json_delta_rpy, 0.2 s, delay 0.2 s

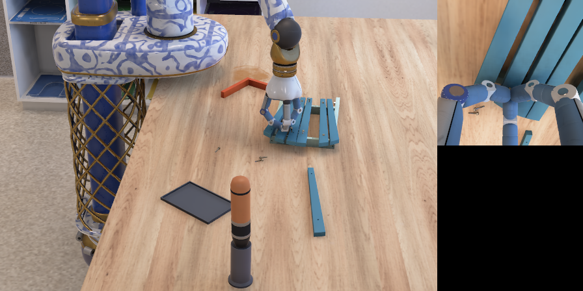R 399 -403 44, 1 -5 -100, 94 -33 2, 0, tips 0 -8 133, 7 4 133, -7 4 133. Base. Camera 364 -2064 903, -7 87 -48, 100 8 0

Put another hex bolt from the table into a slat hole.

{}
